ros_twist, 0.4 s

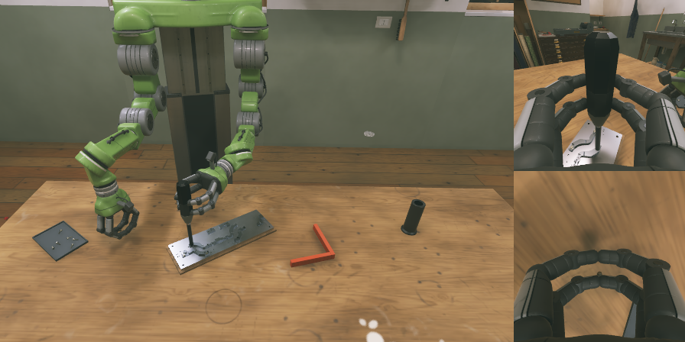R 515 -288 28, 8 7 -99, 74 -68 1, 0, tips 19 -7 130, 18 5 130, -18 6 130, -18 -6 130. L 600 -89 173, 71 -70 -11, -70 -71 -1, 27, tips 18 22 146, 18 -21 145, -18 -21 145, -18 22 146. Base. Camera 1292 -64 717, -81 20 -55, 23 97 1

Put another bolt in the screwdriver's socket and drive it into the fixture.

right_twist: {linear: {x: 0.004, y: 0.005, z: -0.054}, angular: {x: 0.01, y: 0.01, z: -0.08}}
right_gripper: {position: 0.000}
right_thumb: {thumb_x: 0.000, thumb_y: 0.000, thumb_z: 0.000}
right_index: {index_x: 0.000, index_y: 0.000, index_z: 0.000}
right_middle: {middle_x: 0.000, middle_y: 0.000, middle_z: 0.000}
right_ring: {ring_x: 0.000, ring_y: 0.000, ring_z: 0.000}
left_twist: {linear: {x: 0.000, y: 0.000, z: 0.000}, angular: {x: 0.00, y: 0.00, z: 0.00}}
left_gripper: {position: 0.012}
left_thumb: {thumb_x: 0.000, thumb_y: 0.000, thumb_z: 0.000}
left_index: {index_x: 0.000, index_y: 0.000, index_z: 0.000}
left_middle: {middle_x: 0.000, middle_y: 0.000, middle_z: 0.000}
left_ring: {ring_x: 0.000, ring_y: 0.000, ring_z: 0.000}
cmd_vel: {linear: {x: 0.000, y: 0.000}, angular: {z: 0.000}}
